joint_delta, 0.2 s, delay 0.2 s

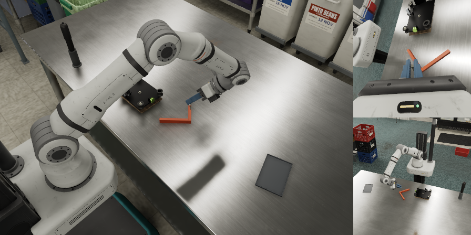R joints 18 53 80 22 92 59, 557 -74 112, -50 56 -66, 86 23 -45, 8. Torso joints 460. Base. Camera -43 -594 923, 47 46 -75, 70 -72 -1

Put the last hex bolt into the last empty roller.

R417515506586558348492 B500500500
